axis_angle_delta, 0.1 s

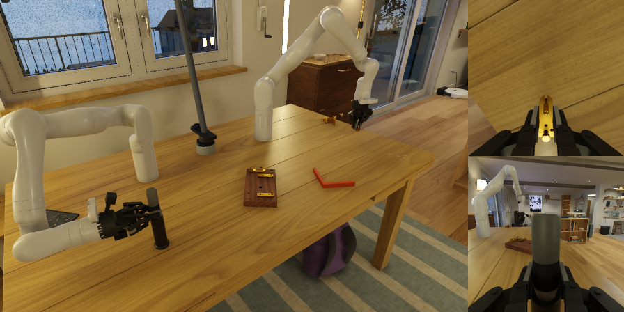R 476 -444 138, 17 99 1, 99 -17 1, 31. L 355 731 71, 1 1 -100, -43 -90 -1, 17. Camera 1186 -616 687, -73 49 -48, 57 82 -3

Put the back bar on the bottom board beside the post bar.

right position: 0.0 0.0 0.0; gripper: 2.1
left position: 0.7 -4.5 1.3; rotation: -0.04 0.08 -1.00 5.7; gripper: 0.9
